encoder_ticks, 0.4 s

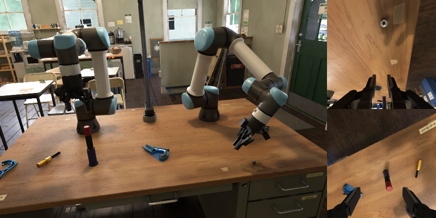R joints -5 -1 94 93 90 20, 553 -330 331, 1 0 -100, -42 -91 -1, 85. L joints -20 21 102 103 64 52, 612 370 111, -13 -51 -85, 97 -24 -1, 25. Camera 1472 -83 659, -92 12 -37, 14 99 -4
1989,2034,3114,3101,3069,2273,85,1820,2284,3208,3217,2781,2641,25

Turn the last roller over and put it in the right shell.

1990,2035,3113,3100,3070,2273,85,1714,2418,3069,3015,2716,2451,25
